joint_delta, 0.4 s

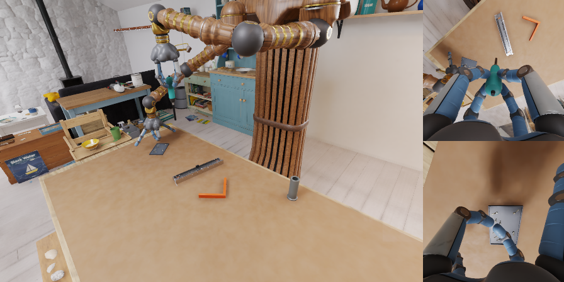R joints 82 64 -107 91 58 -77 -64, 568 -576 54, -1 -8 -100, 14 99 -8, 4, tips 0 -12 163, 146 0 158, 0 12 163, -144 0 159. L joints -1 91 -76 84 91 -102 6, 605 -215 506, -3 -4 -100, -19 98 -3, 29, tips 0 25 178, 23 0 178, -1 -23 178, -26 1 177. Torso joints 453. Base. Camera 1161 658 737, -59 -65 -49, -71 70 -7

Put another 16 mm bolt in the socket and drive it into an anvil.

R493480490468485522490501t500500499i500500500m500500500r498500498 L500501500500500500500485t500469481i460499472m501542469r544498467 B500500500
